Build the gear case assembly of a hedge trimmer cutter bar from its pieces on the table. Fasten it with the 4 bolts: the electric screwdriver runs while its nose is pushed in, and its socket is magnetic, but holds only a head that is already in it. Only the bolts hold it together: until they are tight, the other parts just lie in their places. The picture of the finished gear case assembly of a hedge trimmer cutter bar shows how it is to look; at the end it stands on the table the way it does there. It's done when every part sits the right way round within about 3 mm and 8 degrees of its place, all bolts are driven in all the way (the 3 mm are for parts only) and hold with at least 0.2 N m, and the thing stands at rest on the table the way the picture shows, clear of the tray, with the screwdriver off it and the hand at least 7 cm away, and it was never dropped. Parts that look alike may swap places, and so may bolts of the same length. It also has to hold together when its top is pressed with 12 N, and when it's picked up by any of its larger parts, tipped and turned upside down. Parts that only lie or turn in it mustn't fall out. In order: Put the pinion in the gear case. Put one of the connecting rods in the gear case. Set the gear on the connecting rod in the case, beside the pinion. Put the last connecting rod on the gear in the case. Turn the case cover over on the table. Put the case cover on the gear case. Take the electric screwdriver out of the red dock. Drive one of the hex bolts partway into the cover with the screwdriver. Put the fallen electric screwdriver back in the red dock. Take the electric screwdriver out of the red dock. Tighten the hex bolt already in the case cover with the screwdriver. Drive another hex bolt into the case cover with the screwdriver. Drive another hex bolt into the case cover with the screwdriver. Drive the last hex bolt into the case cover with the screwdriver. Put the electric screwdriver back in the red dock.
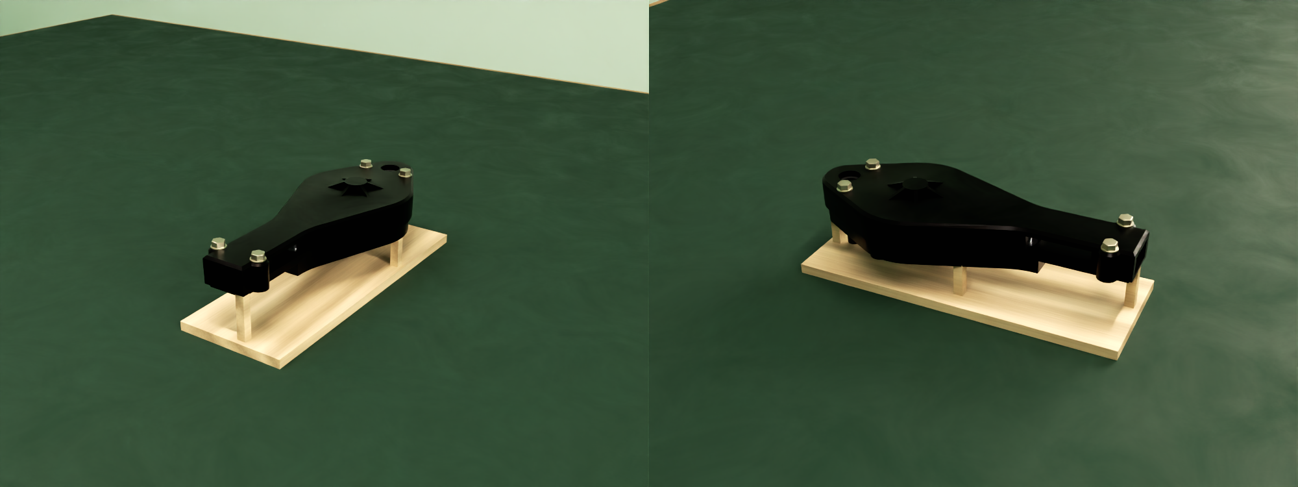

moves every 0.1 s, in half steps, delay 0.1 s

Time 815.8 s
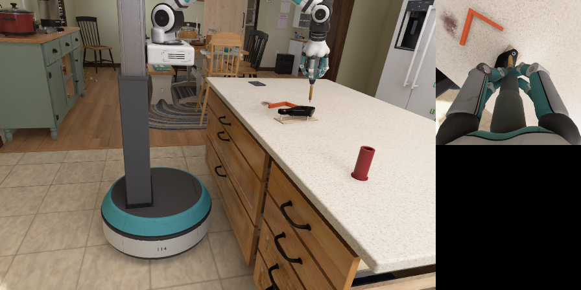C524 R606554569511597521519518404025t500484645i520496645m513519645r488518645l483495646e509451581

R502508506t499521486
R502512506t499521486l528517477
R500510506t499522486i463517467
R498504504t499522486
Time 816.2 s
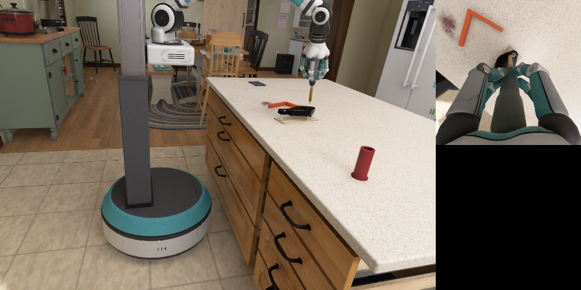C524 R606557570511597521519518404025t500484645i520496645m513519645r488518645l483495646e510453581

Rt499522486
Rt499522485
Rt499522485
Rt499522485
Rt499522485l528517476
Rt499522485
Rt499522485
Rt499522485r527468465
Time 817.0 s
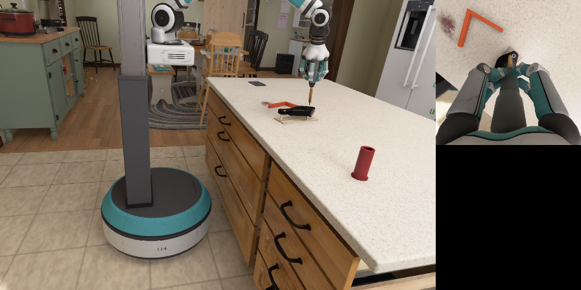C524 R606558570511597521519518404025t500484645i520496645m513519645r488519645l483495646e510453581

Rt499522485
Rt499522485m474466464
Rt499522485
Rt499522485r526468465
Rt499522485i462516467
Rt499522485
Rt499522485
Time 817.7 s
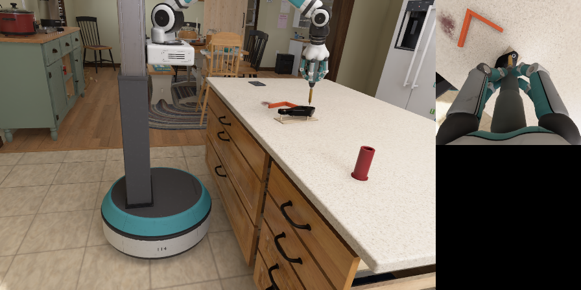C524 R606558570511597521519518404025t500484645i520496645m513519645r488518645l483495646e510453581

Rt499522484m475465464l528518475
Rt499522484
Rt499522484
Rt499522485
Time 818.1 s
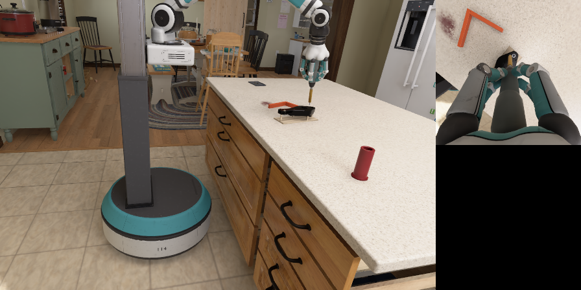C524 R606558570511597521519518404025t500484645i520496645m513519645r487518645l483495646e510453581

Rt499522485l528519475
Rt499522485
Rt499522485i462515467
Rt499522485
Rt499522485
Rt499522485m476465465
Rt499522485
